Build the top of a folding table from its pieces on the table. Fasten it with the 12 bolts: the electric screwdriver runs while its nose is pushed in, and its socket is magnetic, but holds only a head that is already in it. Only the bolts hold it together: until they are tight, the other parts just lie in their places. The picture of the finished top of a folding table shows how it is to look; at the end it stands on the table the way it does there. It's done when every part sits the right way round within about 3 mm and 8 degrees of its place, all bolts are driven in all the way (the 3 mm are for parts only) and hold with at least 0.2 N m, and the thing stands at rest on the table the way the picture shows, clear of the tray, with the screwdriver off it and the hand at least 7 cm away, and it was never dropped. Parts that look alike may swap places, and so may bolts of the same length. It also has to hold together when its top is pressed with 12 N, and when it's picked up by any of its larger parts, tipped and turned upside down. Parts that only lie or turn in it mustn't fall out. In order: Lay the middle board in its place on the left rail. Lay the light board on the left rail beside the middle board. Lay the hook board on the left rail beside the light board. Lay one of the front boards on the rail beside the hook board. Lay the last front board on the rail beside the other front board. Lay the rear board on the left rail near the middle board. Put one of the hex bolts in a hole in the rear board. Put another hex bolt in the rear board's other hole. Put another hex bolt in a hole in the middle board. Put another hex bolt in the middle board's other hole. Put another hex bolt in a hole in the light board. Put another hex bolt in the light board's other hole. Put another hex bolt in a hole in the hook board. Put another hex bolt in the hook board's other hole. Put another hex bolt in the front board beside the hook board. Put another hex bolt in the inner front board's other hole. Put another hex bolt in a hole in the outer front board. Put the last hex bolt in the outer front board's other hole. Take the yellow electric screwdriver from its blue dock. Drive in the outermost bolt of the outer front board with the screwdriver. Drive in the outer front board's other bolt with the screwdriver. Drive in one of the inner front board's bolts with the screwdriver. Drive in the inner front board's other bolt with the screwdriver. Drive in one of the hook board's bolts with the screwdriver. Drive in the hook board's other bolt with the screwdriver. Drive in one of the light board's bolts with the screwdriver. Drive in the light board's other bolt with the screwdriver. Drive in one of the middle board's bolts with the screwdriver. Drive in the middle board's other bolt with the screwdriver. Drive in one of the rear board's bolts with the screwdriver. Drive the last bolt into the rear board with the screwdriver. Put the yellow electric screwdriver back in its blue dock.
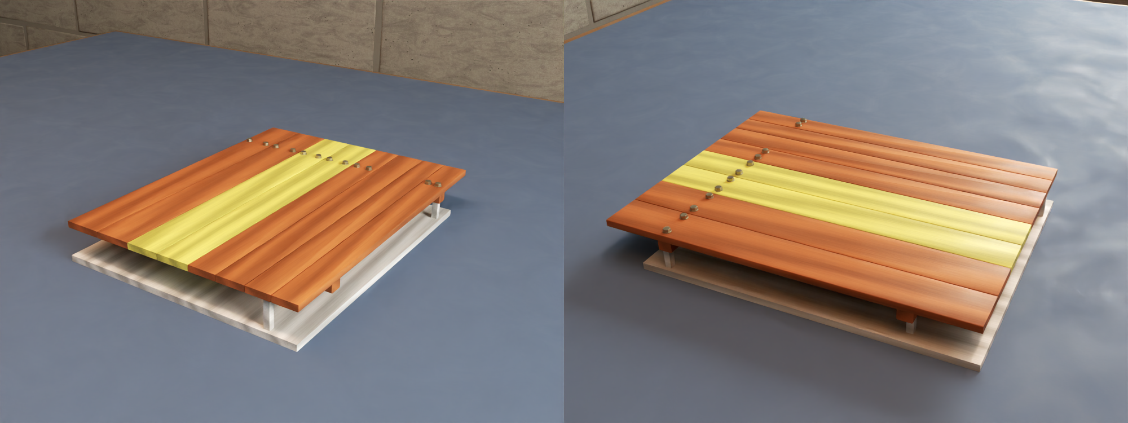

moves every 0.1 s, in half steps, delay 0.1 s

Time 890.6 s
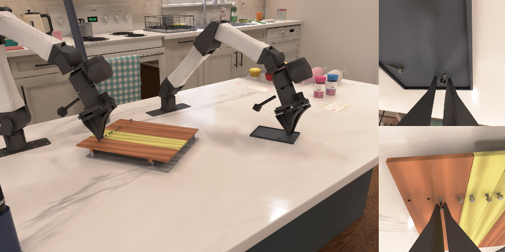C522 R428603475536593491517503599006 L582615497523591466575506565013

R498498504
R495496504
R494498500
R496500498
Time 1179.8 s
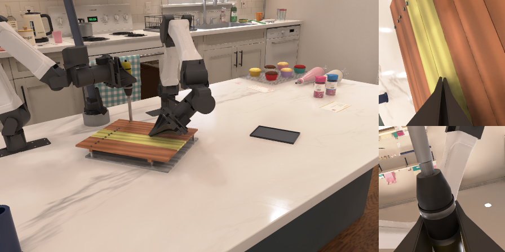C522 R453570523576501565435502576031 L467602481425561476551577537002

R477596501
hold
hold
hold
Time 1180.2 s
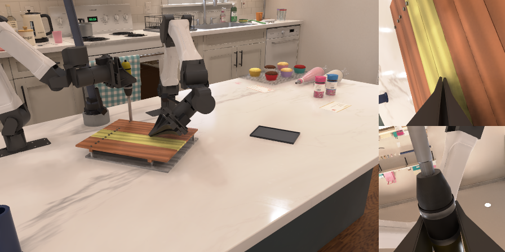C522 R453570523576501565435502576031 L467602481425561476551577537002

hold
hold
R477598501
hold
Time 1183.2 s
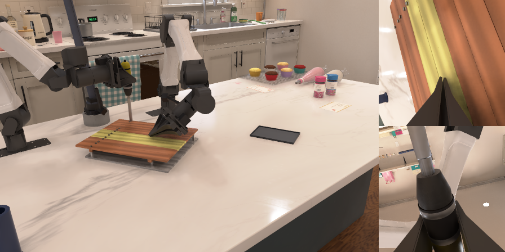C522 R453569523576500565435503576031 L467602481425561476551577537002

R511444504500500482500
R510422502501500473500
R511406504500500466500
R511392504500500460500
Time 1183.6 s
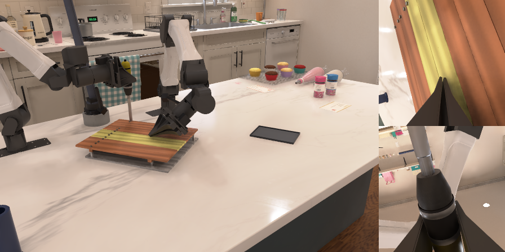C522 R453568523576499565435502576031 L467602481425561476551577537002

R511380504502500456500
R510372502501500452500
R508380501
R501416502501500470500
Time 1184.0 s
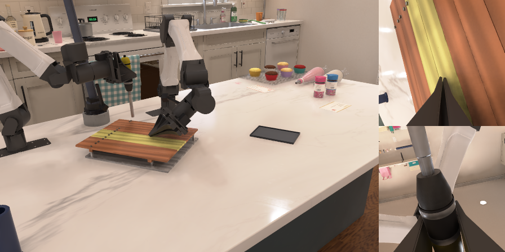C522 R454562523575494566435507576031 L467602481425561476551577537002

R500448503500500482500
R500462500501500489500
R500466500501500492500
R500466503501500492500
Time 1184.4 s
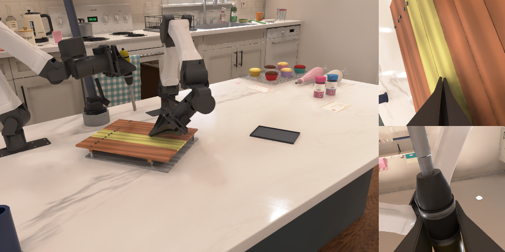C522 R454560523575494565435508576031 L467602481425561476551577537002

R501464502501500492500
R504460499501500489500
R504458502501500486500
R505456503501500486500
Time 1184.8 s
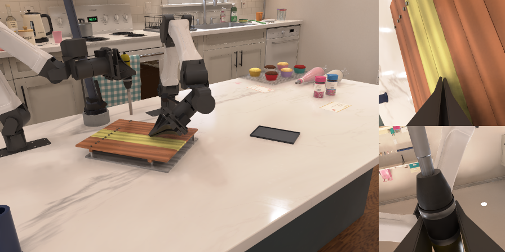C522 R453563523575499566435504575031 L467602481425561476551577537002

hold
hold
hold
hold
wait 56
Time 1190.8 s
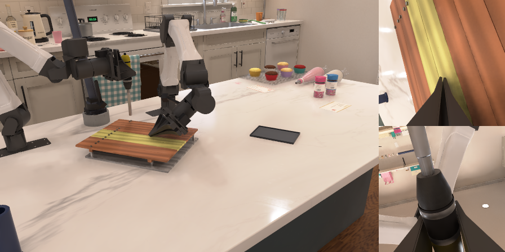C522 R453563523575500566434503575031 L467602481425561476551577537002

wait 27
R506448498 L509540508
R508440493501502480500 L509538508
R511432488501506480500 L509534508505502490500
R517424477501510480500 L508528506
R530424458500516482500 L502516506502502493500
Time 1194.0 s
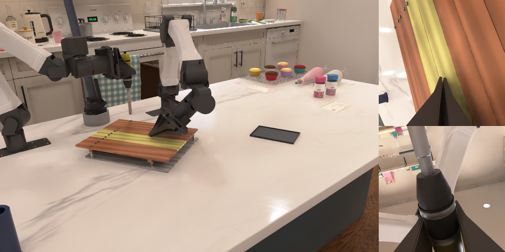C522 R454561521577500564436503577031 L467602481425561476551578537002

R545430435500524482500 L504496502500502494500
R552434416500532482500 L507480502498502494500
R551436400498536483500 L520466504498500491500
R548434390498538483500 L535462513494496481500
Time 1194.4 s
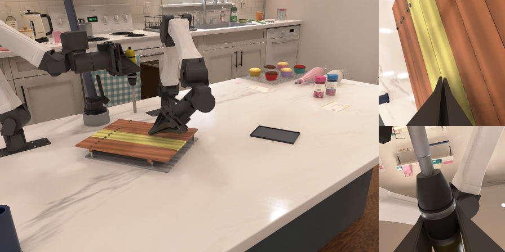C522 R461557509586501550450503586031 L468600482425561476551577537002

R544434386497538481500 L558464524491494471500
R539434382497538481500 L579470537490492461540
R530434379497538481500 L594480551492490454540
R523434380494538481500 L596486560495490451540
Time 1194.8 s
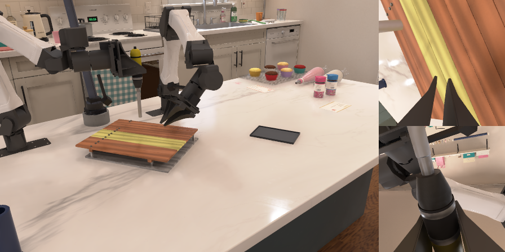C522 R468555486596502526473503596031 L480594486440574469565567535024

R518436379494538481500 L591486566498490452525
R512436379494536481500 L588484572502488453500
R507434376493536482500 L590482581505486454500
R499432377492536481500 L586480584508486454500
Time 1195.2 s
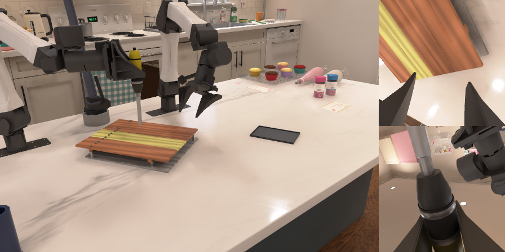C522 R471553463600502501498504600031 L499591497472588462581543540060

R493430379492536481500 L577480592510486457500
R488432379490536482500 L567480596513486460500
R480432382490536482500 L556480589514488467500
R475432382490536482500 L540484577513490475500
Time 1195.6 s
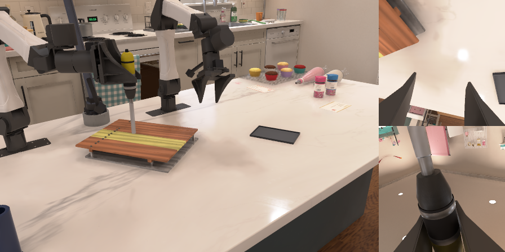C522 R469551440597503477522505597031 L516587512504593464585515550060

R471430383488536484500 L521490555510492484500
R466428384488536484500 L507496536
R459428388487534482500 L498500523506500498500
R450430390486534483500
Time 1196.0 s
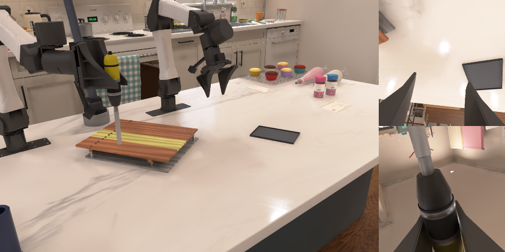C522 R461549415588503452548505588031 L521585520516593468584504554060

R444430389487534485500 L496500511
R439430392487536485500
R436430394484534485500
R431432398485534486500
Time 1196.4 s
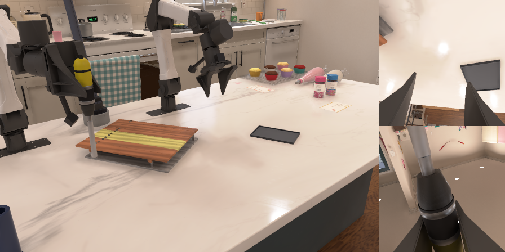C522 R449548395574503433567506574031 L521585521516594469584504554060

R427432402484534487500
R420430408484536487500
R417432413484534487500
R420432416484532487500
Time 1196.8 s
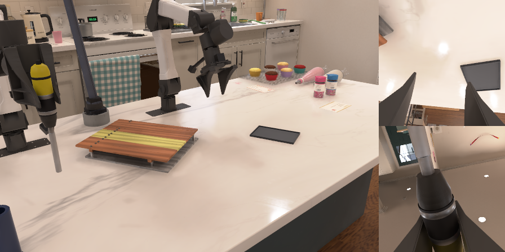C522 R436547380559504420580507559031 L521585521516594469584504554060

R425434422482528489500
R438434432480520489500
R455436438480512489500
R469438445
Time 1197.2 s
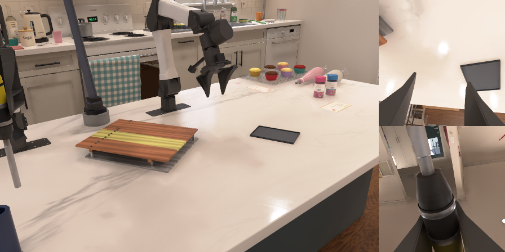C522 R422547366545503411589507545031 L521585521516594469584504554060

R481438453
R487436464
R493432474
R497430484
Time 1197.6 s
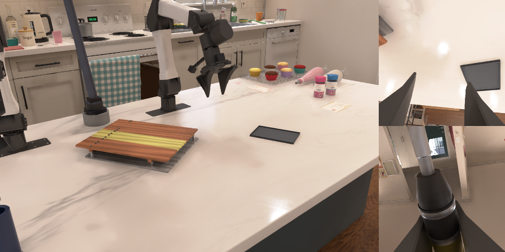C522 R418548358544504410590507544031 L521585521516594469584504554060

hold
R500430494
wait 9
R500438494
R500444494
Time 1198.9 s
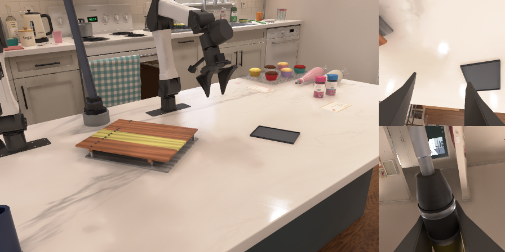C522 R418548357544503410590507544031 L521585521516594469584504554060

R500456494
R500466494
R502482496482500489500
R502492496
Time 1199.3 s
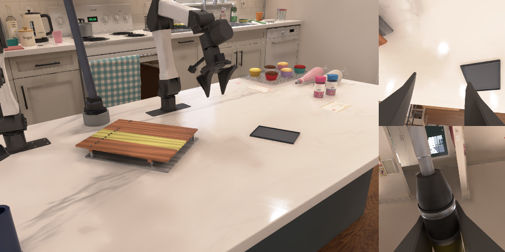C522 R418552356544502410590507544031 L521585521516594469584504554060

R500498494
R500496494
R498494494
R502490496
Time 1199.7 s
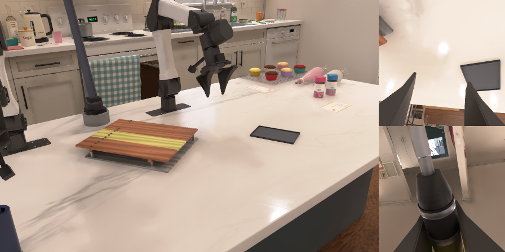C522 R418563356544503410590506544031 L521585521516594469584504554060

R505486496482500492500
R502484496485500492500
R499482496485500492500
R499482493485500492500
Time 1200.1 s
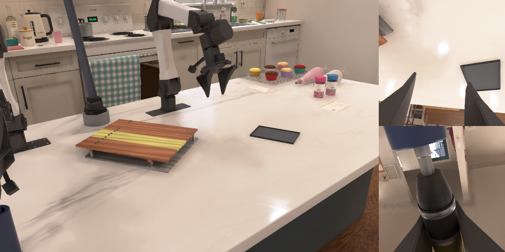C522 R418574357544505410590506544031 L521585521516594469584504554060

R503484495485500492500
R503484495486500493500
R503486495
R503498495490500495500
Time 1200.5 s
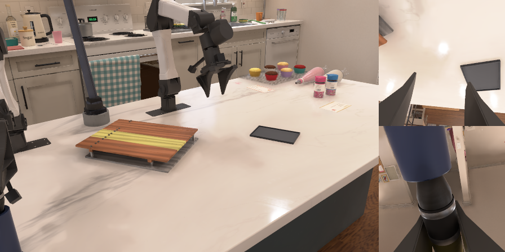C522 R418577357544503410590506544031 L521585521516594469584504554060

R502500496
R499494496495500497500
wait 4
R502492499
hold
R500492500497500500500
